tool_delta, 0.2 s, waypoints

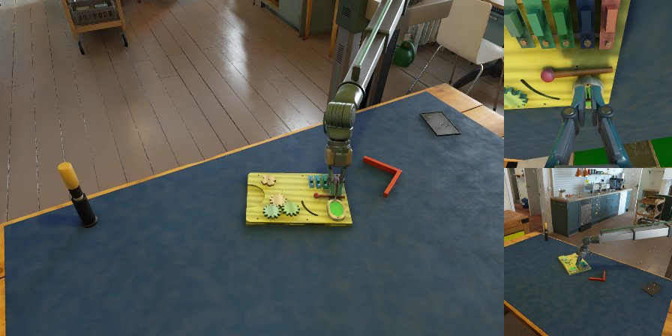R 248 813 790, 2 93 -36, 100 -3 -2, 6. Base. Camera 872, 0 67 74, 100 0 0

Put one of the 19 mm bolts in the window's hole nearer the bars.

R501500501499500500501 B500500500
